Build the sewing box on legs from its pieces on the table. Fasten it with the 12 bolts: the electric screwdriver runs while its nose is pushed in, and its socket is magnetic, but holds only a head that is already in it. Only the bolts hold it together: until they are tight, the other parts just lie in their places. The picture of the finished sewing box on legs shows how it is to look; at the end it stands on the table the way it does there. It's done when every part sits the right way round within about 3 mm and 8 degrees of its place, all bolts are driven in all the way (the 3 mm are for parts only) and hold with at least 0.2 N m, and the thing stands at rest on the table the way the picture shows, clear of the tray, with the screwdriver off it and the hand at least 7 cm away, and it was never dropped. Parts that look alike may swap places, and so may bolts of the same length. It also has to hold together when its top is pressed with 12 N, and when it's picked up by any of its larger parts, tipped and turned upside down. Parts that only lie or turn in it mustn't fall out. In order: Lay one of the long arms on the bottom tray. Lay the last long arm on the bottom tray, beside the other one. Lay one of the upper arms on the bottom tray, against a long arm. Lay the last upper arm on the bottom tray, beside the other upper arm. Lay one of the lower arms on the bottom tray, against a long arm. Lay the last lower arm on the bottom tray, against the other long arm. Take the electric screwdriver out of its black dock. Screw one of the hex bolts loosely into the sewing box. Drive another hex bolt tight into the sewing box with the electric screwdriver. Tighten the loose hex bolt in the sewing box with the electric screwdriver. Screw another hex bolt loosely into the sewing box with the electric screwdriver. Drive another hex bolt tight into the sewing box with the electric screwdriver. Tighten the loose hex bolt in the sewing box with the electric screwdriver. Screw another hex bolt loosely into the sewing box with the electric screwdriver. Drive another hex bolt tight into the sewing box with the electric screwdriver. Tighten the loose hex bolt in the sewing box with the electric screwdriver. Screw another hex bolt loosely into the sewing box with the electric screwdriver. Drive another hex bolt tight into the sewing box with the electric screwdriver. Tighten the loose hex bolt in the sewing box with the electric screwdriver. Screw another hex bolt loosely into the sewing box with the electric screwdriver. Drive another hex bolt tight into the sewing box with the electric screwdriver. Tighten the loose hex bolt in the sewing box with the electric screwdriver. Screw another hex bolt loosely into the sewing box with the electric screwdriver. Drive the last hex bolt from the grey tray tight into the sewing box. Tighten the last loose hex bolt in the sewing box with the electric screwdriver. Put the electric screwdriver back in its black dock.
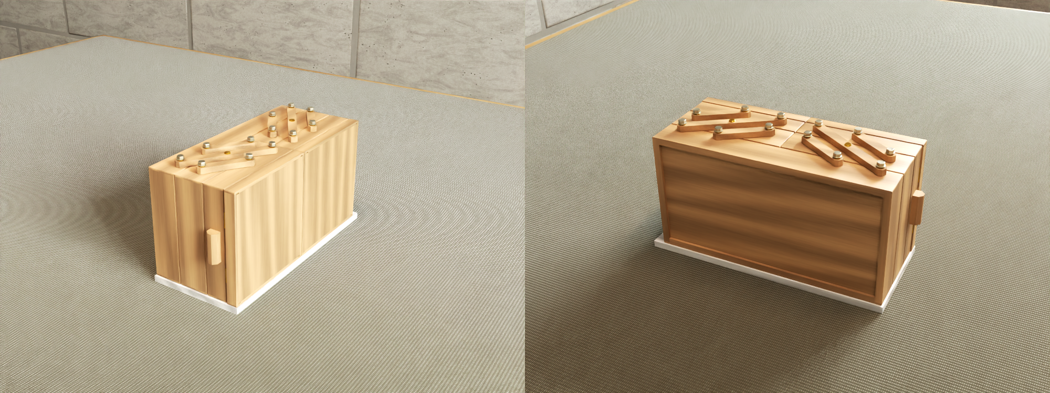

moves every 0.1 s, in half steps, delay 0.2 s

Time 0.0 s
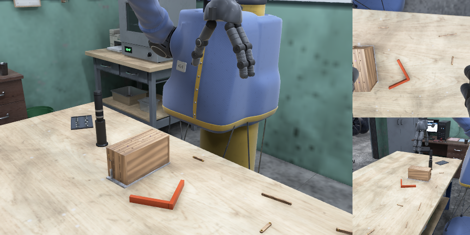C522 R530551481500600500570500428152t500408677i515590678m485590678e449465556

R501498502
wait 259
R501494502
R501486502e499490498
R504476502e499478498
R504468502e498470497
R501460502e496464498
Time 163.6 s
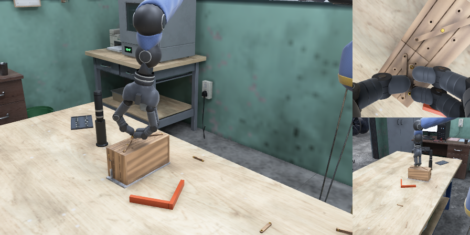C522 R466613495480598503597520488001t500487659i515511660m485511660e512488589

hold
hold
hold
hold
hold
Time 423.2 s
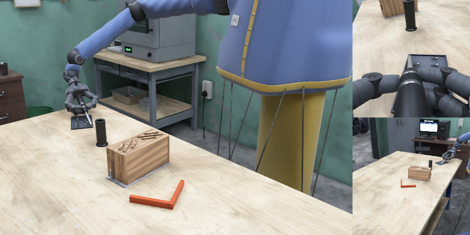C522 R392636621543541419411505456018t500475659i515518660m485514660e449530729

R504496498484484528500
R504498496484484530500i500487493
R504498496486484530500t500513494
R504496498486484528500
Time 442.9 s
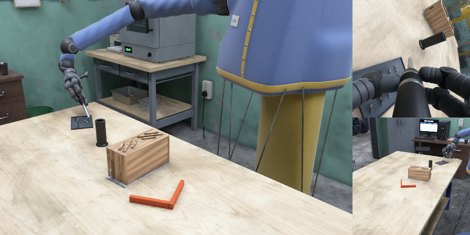C522 R390619619544547423478423440018t500475659i515518660m485514660e450525732

R520400468520498512500
R531408450520498512500
R539422435520498512500
R545436423520498512500e480468478
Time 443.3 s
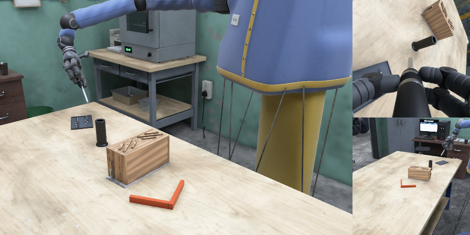C522 R393598614539561431485431430018t500475659i515518660m485514660e452515735

R551454415520498510500
R555466411518498510500
R557478411516498510500e467486455
R557480411516500510500
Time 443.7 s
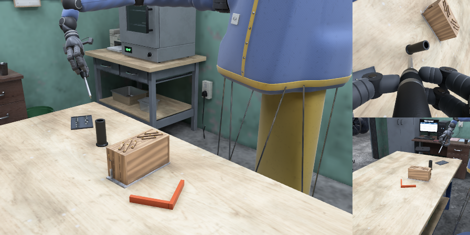C522 R403587597533574442491441420018t500475659i515518660m485514660e447510729

R557482411516500510500
R557482409516500510500e455478429
R557484409516500510500
R559486407516498510500e453474411
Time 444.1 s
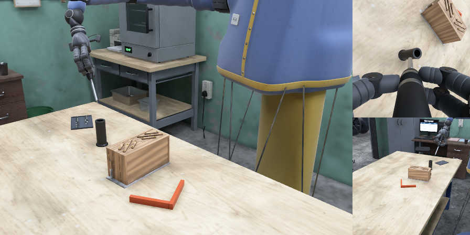C522 R415584578527583451495451413018t500475659i515518660m485514660e438506716

R561488409516498508500
R559484411516500510500
R559484409516500510500e460466385
R559490409518500510500
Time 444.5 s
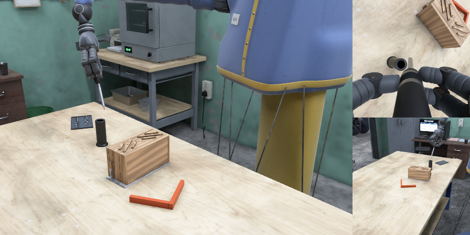C522 R428582556520591463499463407018t500475659i515518660m485514660e428500694

R559488409518498510500e470462368
R559488411516498510500e482436366
R557490411516500510500e492428362
R557488411516500510500
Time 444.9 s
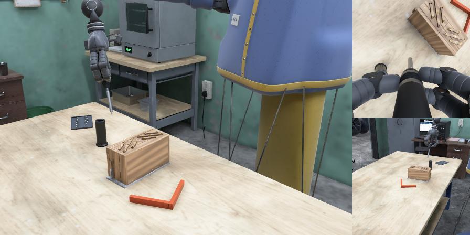C522 R439581539515595474502473404018t500476659i515518660m485514660e421489665

R557494411516500510500e504464352
R555492409516500510500
R557498413516498510500e528440350
R553500419514498510500e540434359
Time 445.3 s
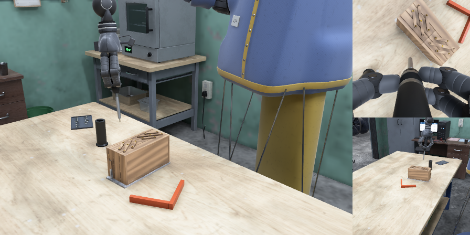C522 R451579519507599486503485401018t500476659i515518660m485514660e422479631

R541504437512500508500e540448389
R527514460510500506500e535462421
R512512484e523472456
R504502496500500502500
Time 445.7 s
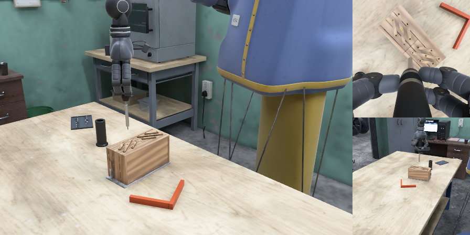C522 R460582504501600497504497400018t500476659i515518660m485514660e431466606

R502496500
hold
Rm500490495
hold
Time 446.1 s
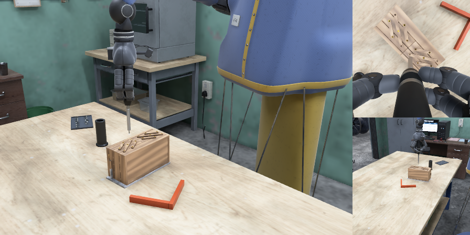C522 R461583503500600498505498400018t500476659i515518660m485514660e432464604

hold
hold
hold
hold
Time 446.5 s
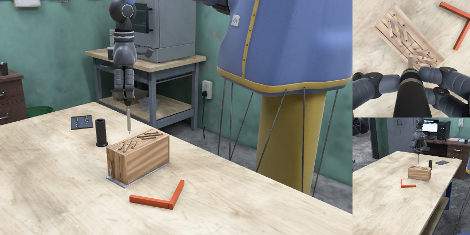C522 R461583503500600498505498400018t500476659i515518660m485514660e432464604

hold
hold
hold
hold
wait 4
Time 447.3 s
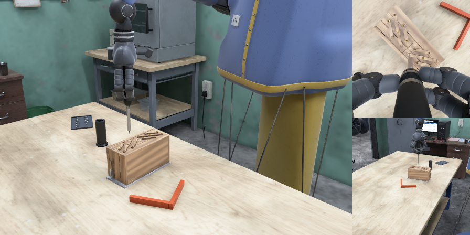C522 R461583503500600498505498400018t500476659i515518660m485514660e432464604

hold
hold
hold
hold
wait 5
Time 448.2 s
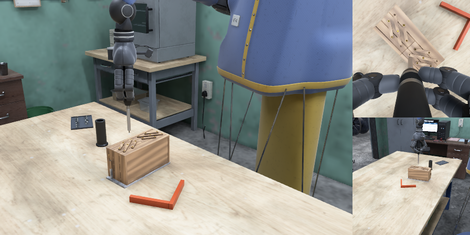C522 R461583503500600498505498400018t500476659i515518660m485514660e432464604

hold
hold
hold
hold
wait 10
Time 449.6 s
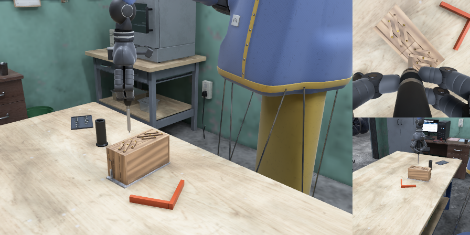C522 R461583503500600498505498400018t500476659i515518660m485514660e432464604

hold
hold
hold
hold
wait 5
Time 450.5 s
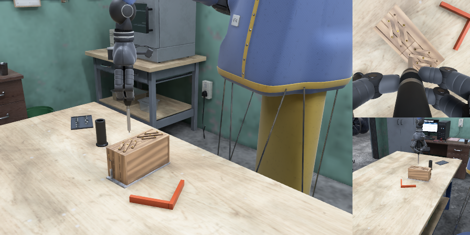C522 R461583503500600498505498400018t500476659i515518660m485514660e432464604

hold
hold
hold
hold
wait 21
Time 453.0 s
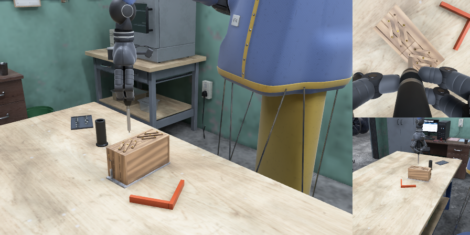C522 R461583503500600498505498400018t500476659i515518660m485514660e432464604

hold
hold
hold
hold
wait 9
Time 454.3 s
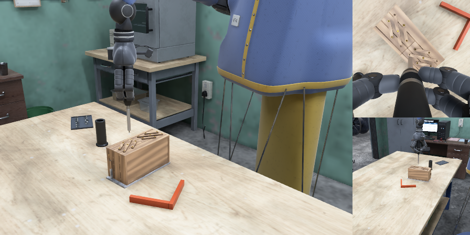C522 R461583503500600498505498400018t500476659i515518660m485514660e432464604

hold
hold
hold
hold
hold
Rt500513494
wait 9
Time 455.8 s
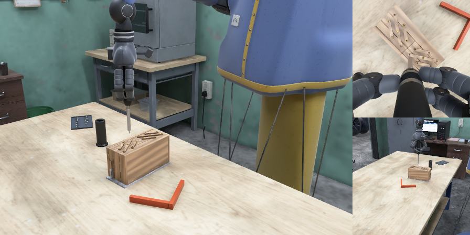C522 R461583503500600498505498400018t500476659i515518660m485514660e432464604

hold
hold
hold
hold
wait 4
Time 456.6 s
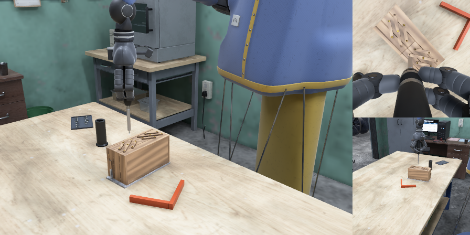C522 R461583503500600498505498400018t500476659i515518660m485514660e432464604

hold
hold
hold
hold
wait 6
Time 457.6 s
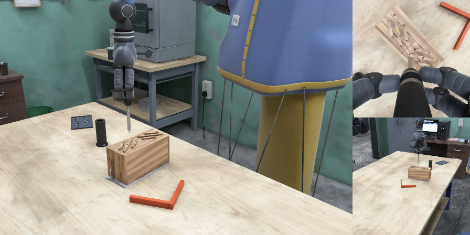C522 R461583503500600498505498400018t500476659i515518660m485514660e432464604

hold
hold
hold
hold
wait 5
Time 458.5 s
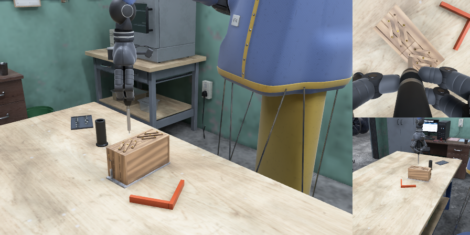C522 R461583503500600498505498400018t500476659i515518660m485514660e432464604

hold
hold
hold
hold
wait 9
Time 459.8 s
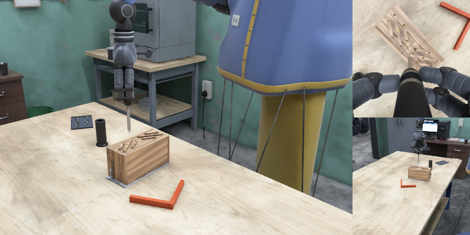C522 R461583503500600498505498400018t500476659i515518660m485514660e432464604

hold
hold
hold
hold
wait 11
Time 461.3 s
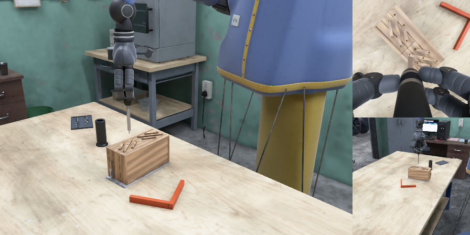C522 R461583503500600498505498400018t500476659i515518660m485514660e432464604

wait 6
Ri500486491
hold
hold
hold
hold
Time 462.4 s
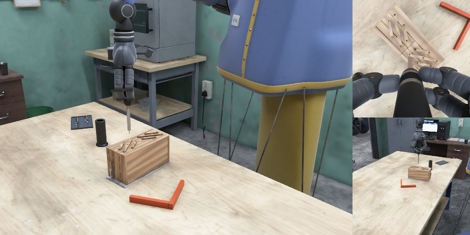C522 R461583503500600498505498400018t500476659i515518660m485514660e432464604

hold
hold
hold
hold
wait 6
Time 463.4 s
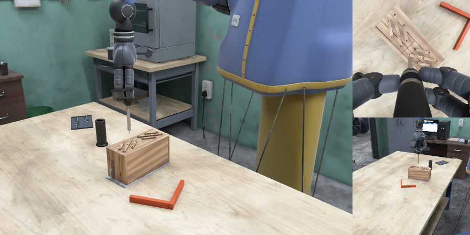C522 R461583503500600498505498400018t500476659i515518660m485514660e432464604

hold
hold
hold
hold
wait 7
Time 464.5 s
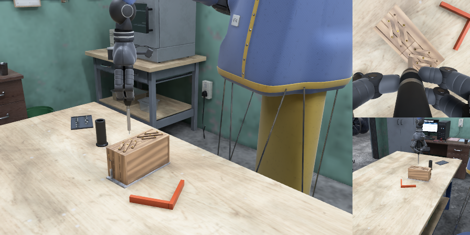C522 R461583503500600498505498400018t500476659i515518660m485514660e432464604

hold
hold
hold
hold
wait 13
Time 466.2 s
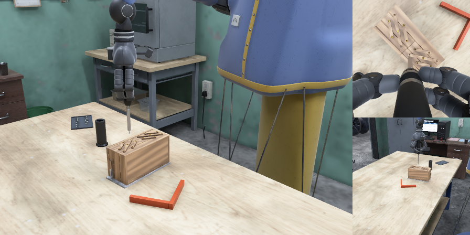C522 R461583503500600498505498400018t500476659i515518660m485514660e432464604

hold
hold
hold
hold
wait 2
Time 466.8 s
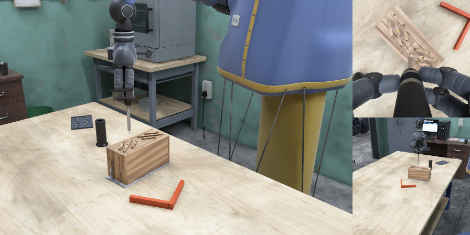C522 R461583503500600498505498400018t500476659i515518660m485514660e432464604

hold
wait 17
Ri500486492
hold
hold
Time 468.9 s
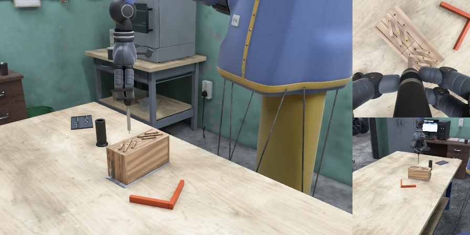C522 R461583503500600498505498400018t500476659i515518660m485514660e432464604

hold
hold
hold
hold
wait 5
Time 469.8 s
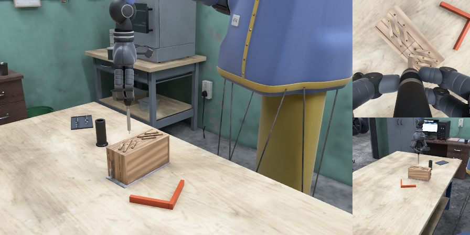C522 R461583503500600498505498400018t500476659i515518660m485514660e432464604

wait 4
R504502500
R506510500
R508514500
R508514500m500491495
R506508500
R504502500
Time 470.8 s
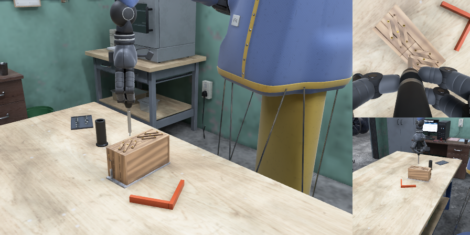C522 R462586503500600498505498400018t500476659i515518660m485514660e432466603

hold
R504496500
hold
hold
hold
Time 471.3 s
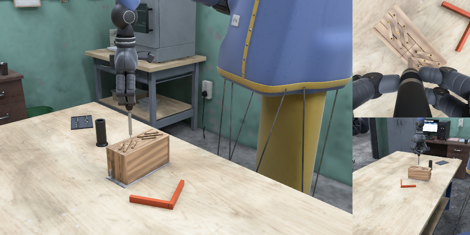C522 R462587503500600498505498400018t500476659i515518660m485514660e431467603

hold
hold
hold
hold
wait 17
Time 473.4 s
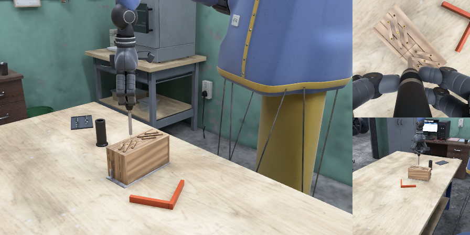C522 R462587503500600498505498400018t500476659i515518660m485514660e431467603

hold
hold
hold
hold
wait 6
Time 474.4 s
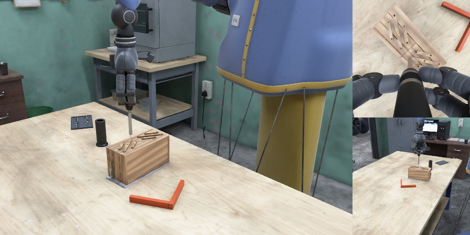C522 R462587503500600498505498400018t500476659i515518660m485514660e431467603

hold
hold
hold
hold
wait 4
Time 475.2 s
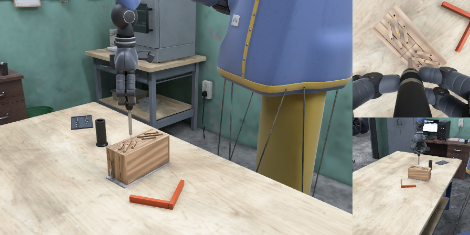C522 R462587503500600498505498400018t500476659i515518660m485514660e431467603

hold
hold
hold
hold
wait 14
